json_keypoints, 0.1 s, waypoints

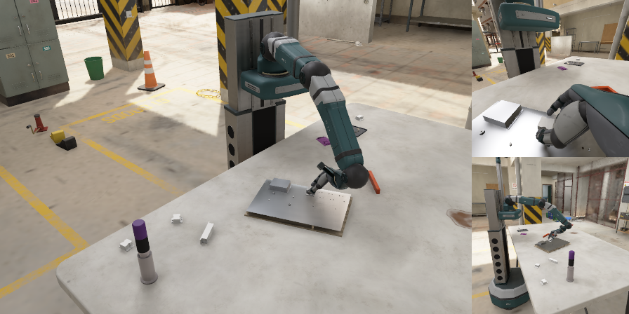R 478 -123 47, -54 -40 -74, -60 80 0, 19, tips 15 23 124, 15 71 125, 6 43 74. Base. Camera 1386 -898 815, -78 41 -48, 49 87 -4
{"arm": {"points": [542.2, -74.3, 136.1, 489.3, -138.3, 47.3, 465.8, -106.8, 47.2], "thumb": [15.1, 22.7, 124.1], "index": [15.5, 71.0, 125.1], "middle": [6.5, 43.0, 74.0]}, "base": [0.0, 0.0, 0.000]}

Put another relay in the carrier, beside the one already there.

{"arm": {"points": [542.5, -78.8, 149.4, 490.4, -142.5, 60.0, 466.9, -111.7, 60.2], "thumb": [15.4, 22.6, 123.8], "index": [15.4, 71.1, 125.1], "middle": [6.4, 43.1, 73.4]}, "base": [0.1, 0.0, 0.001]}
